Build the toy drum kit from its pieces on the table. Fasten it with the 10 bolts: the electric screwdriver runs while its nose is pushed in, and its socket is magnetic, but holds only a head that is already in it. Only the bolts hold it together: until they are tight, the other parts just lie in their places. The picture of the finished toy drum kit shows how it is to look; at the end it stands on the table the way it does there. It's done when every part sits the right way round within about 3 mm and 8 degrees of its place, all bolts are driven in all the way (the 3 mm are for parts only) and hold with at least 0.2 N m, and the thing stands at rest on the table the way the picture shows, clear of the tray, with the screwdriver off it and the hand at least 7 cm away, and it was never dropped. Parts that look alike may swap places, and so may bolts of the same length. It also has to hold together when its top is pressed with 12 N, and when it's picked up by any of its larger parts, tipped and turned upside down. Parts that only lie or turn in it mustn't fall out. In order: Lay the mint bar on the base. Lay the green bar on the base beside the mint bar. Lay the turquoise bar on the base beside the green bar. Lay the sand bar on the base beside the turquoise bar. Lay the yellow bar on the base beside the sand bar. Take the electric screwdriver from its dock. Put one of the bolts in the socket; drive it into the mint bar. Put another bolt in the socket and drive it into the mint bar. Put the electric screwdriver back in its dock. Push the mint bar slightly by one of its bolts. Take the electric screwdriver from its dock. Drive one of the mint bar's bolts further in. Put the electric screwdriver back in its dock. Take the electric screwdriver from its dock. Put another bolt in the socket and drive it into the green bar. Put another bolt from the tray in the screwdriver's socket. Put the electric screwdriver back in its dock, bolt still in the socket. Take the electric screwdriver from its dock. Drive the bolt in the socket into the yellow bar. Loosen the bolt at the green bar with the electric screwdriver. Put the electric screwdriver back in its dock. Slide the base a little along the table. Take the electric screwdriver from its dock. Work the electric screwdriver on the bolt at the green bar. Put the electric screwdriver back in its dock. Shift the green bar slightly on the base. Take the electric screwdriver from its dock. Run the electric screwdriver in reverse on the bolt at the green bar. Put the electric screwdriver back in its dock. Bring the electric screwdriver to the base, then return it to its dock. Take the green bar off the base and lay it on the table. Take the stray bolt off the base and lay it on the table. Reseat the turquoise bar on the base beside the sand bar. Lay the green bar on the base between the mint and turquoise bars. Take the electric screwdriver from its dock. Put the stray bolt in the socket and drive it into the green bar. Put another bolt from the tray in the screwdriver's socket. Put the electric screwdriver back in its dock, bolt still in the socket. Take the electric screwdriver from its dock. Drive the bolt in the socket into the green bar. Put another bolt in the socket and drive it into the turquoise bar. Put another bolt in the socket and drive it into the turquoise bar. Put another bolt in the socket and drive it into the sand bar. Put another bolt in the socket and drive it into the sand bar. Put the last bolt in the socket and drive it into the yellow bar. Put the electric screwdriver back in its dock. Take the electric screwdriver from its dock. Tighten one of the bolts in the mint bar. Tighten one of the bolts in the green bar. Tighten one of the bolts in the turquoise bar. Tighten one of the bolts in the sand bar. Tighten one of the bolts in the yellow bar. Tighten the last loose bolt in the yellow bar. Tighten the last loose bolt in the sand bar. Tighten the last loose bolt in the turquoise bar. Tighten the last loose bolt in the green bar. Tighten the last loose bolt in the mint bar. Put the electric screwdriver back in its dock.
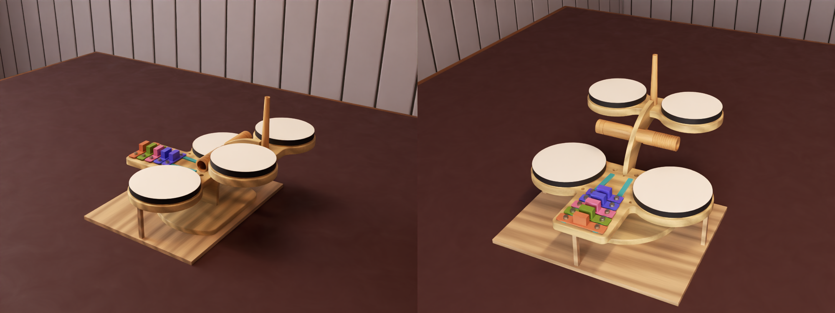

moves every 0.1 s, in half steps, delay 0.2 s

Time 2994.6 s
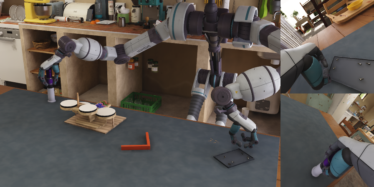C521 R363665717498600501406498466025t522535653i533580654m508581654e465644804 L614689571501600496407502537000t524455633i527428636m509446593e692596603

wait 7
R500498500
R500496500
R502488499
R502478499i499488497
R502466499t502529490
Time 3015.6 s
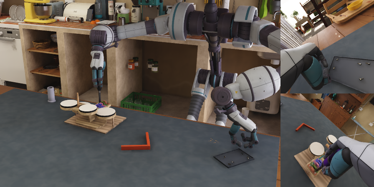C521 R444648669500600501489501401025t522536653i534581654m509582654e450610807 L614689571501600496407503537000t524455633i527428636m509446593e692596603

hold
R501498502
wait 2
R499498503
R498498501
hold
R499498498
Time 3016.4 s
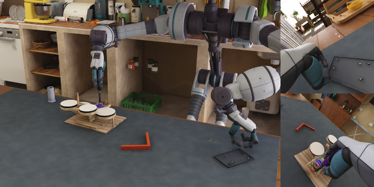C521 R444648669500600501489501401025t522536653i534581654m509582654e451610807 L614689571501600496407502537000t524455633i527428636m509446593e692596603

R499498498
R501498497
R503498498t500526491
R504498500
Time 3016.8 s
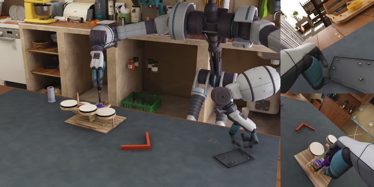C521 R443648669500600501489501401025t522536653i534581654m509582654e450609807 L614689571501600496407503537000t524455633i527428636m509446593e692596603

R504498502
R502498503
hold
R499500503t502526491
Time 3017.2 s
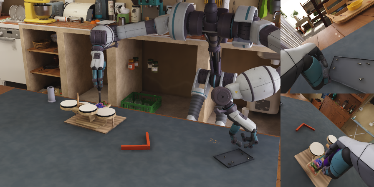C521 R444648669500600501489501401025t521536653i534581654m509582654e450609807 L614689571501600496407503537000t524455633i527428636m509446593e692596603

hold
R498498501m499486494
hold
hold
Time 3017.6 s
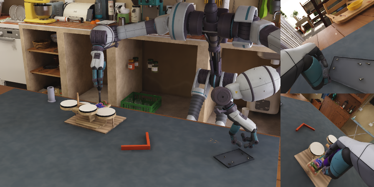C521 R444648669500600501489501401025t521536653i534581654m509582654e451610807 L614689571501600496407502537000t524455633i527428636m509446593e692596603

R499498498t502527491
hold
hold
Rt501527491
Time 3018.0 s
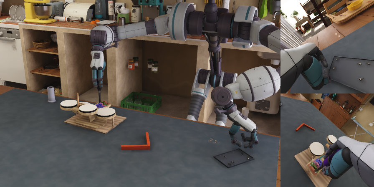C521 R444648669500600501489501401025t522536653i533581654m509582654e450610807 L614689571501600496407503537000t524455633i527428636m509446593e692596603

Re498488504
hold
hold
hold
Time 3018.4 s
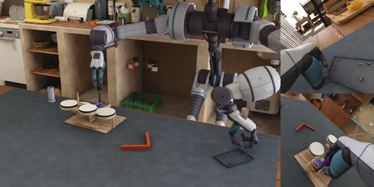C521 R444648669500600501489501401025t522536653i533581654m509582654e450608807 L614689571501600496407502537000t524455633i527428636m509446593e692597603

hold
hold
hold
hold
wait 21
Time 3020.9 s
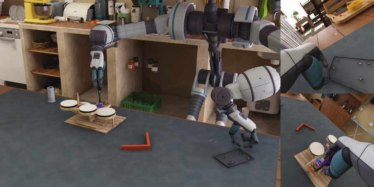C521 R444648669500600501489501401025t522536653i533581654m509582654e450608807 L614689571501600496407503537000t524455633i527428636m509446593e692596603

hold
hold
hold
hold
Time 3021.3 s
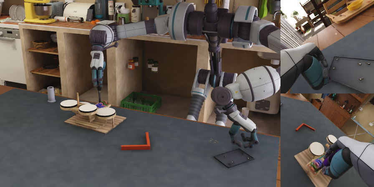C521 R444648669500600501489501401025t522536653i533581654m509582654e450608807 L614689571501600496407502537000t524455633i527428636m509446593e692597603

hold
hold
hold
hold
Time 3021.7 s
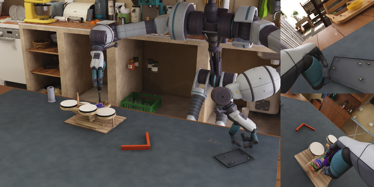C521 R444648669500600501489501401025t522536653i533581654m509582654e450608807 L614689571501600496407503537000t524455633i527428636m509446593e692597603

hold
hold
hold
hold
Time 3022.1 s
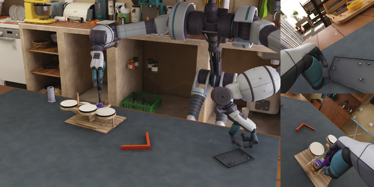C521 R444648669500600501489501401025t522536653i533581654m509582654e450608807 L614689571501600496407502537000t524455633i527428636m509446593e692597603

hold
hold
hold
hold
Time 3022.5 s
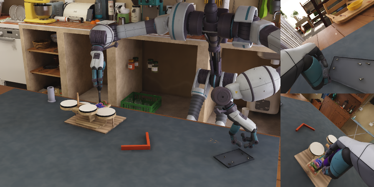C521 R444648669500600501489501401025t522536653i533581654m509582654e450608807 L614689571501600496407503537000t524455633i527428636m509446593e692597603

hold
hold
hold
hold
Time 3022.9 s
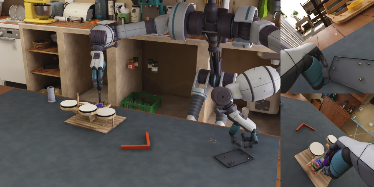C521 R444648669500600501489501401025t522536653i533581654m509582654e450608807 L614689571501600496407503537000t524455633i527428636m509446593e692596603

hold
hold
hold
hold
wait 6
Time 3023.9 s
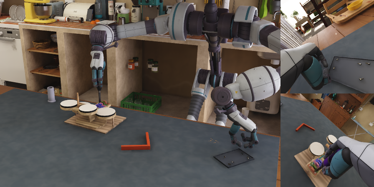C521 R444648669500600501489501401025t522536653i533581654m509582654e450608807 L614689571501600496407503537000t524455633i527428636m509446593e692597603

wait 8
R500502500t500527491
R500506500
R499508503
R499512503t501527491
hold
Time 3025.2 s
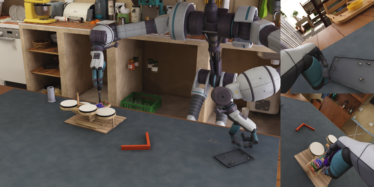C521 R444649669500600501489501401025t521536653i533581654m509582654e450608807 L614689571501600496407502537000t524455633i527428636m509446593e692596603

R498508501
Rt502528490
R498508501
Rm500485494
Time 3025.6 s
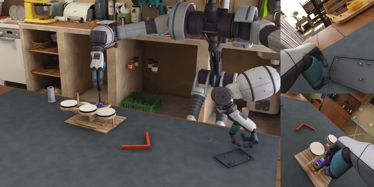C521 R444649669500600501489501401025t521536653i533581654m509582654e450609807 L614689571501600496407502537000t524455633i527428636m509446593e692597603

hold
hold
R499508498
R499506498
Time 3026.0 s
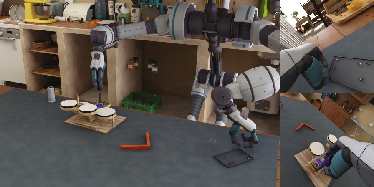C521 R444649669500600501489501401025t521536653i534581654m510582654e450609807 L614689571501600496407502537000t524455633i527428636m509446593e692597603

R500502500
R501500502
R501500502
R499498503
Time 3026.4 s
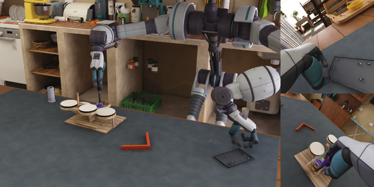C521 R444649669500600501489501401025t521536653i534581654m510582654e450608807 L614689571501600496407502537000t524455633i527428636m509446593e692597603

R500496500
R500494500
hold
R501492502m499486494
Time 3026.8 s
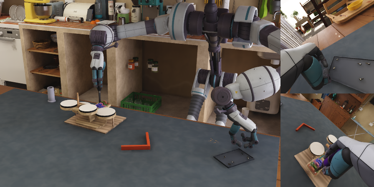C521 R444648669500600501489501401025t521536653i534581654m510582654e450608807 L614689571501600496407503537000t524455633i527428636m509446593e692597603

R501490502
R500490500
hold
Rt503528490
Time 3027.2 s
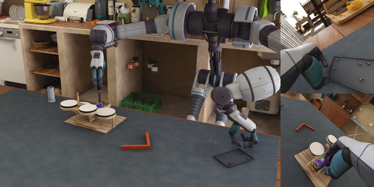C521 R444647669500600501489501401025t521536653i534581654m509582654e450608807 L614689571501600496407502537000t524455633i527428636m509446593e692596603

hold
hold
hold
hold
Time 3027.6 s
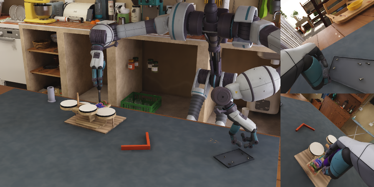C521 R443647669500600501489501401025t522536653i534581654m509582654e450608807 L614689571501600496407503537000t524455633i527428636m509446593e692596603

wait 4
R503494501
R503488501
R501480502
R500476500
R501478502
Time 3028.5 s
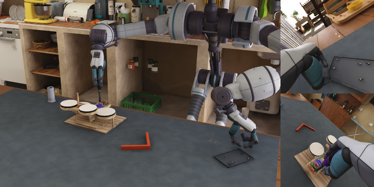C521 R444645669500600501489501401025t522536653i534581654m509582654e450607807 L614689571501600496407503537000t524455633i527428636m509446593e692597603

R501482502
hold
hold
hold
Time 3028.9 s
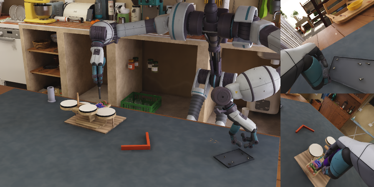C521 R444642669500600501489501401025t522536653i534581654m509582654e449605807 L614689571501600496407503537000t524455633i527428636m509446593e692596603

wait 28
Rt503528490
hold
hold
hold
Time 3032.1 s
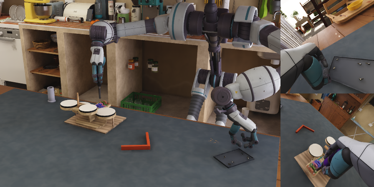C521 R444642669500600501489501401025t522536653i534581654m509582654e449605807 L614689571501600496407503537000t524455633i527428636m509446593e692596603

Rm499485494 L500502496
L498504489
L496510482
Ri498489497 L493516474500502500500
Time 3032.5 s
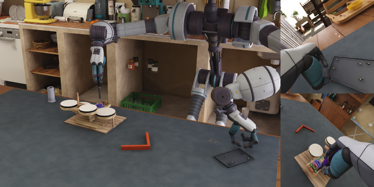C521 R444642669500600501489501401025t522536653i534581654m509582654e449605807 L614689571501600496407503537000t524455633i527428636m509446593e691597603

L493522474
Rt502528490 L496522482500502500500e488502496
L498516489
L500510496
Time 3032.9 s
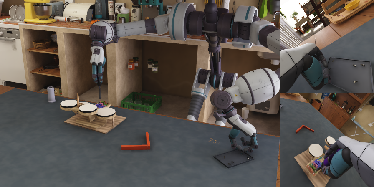C521 R444642669500600501489501401025t522536653i533581654m509582654e449605807 L613694565501600496407503538000t524455633i527428636m509446593e688598602

L500506500
Rt501528490 L501504502
hold
hold
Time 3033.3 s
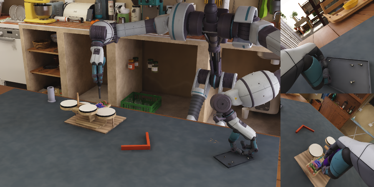C521 R444642669500600501489501401025t522536653i533581654m509582654e449605807 L613695565501600496407503538000t524455633i527429636m509446593e688599602

Li500499500
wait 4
L501502502
hold
hold
L502502499
Lt501500500
hold
Rt501528490 Li499499501
hold
hold
L500502500
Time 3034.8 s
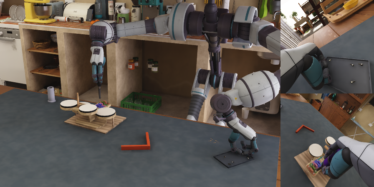C521 R444642670500600501489501401025t522536653i533581654m509582654e449605807 L613695565501600496407503538000t525455633i527428635m509446593e688599602

L498504501
hold
Lt499500500
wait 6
Rt500528490
L497502502
hold
Rt501528490
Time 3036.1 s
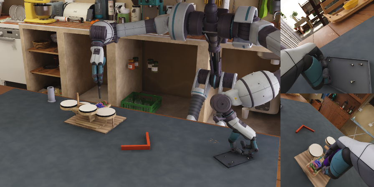C521 R444642670500600501489501401025t521536653i533581654m509582654e449605807 L612695565501600496407503538000t524455633i527428635m509446593e688599602

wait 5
Li499500501
hold
hold
L501504502
hold
Rt502528490
hold
hold
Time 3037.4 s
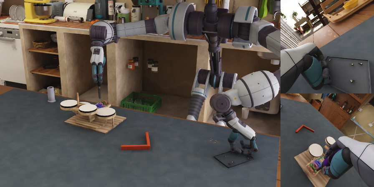C521 R444642670500600501489501401025t521536653i533581654m509582654e449605807 L612695565501600496407503538000t524455633i527428635m509446593e688599602

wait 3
Lt500497500i500503500
Lt500495500i500505500
hold
Lt500496500i500504500
Lt500500499i500501500m500500499
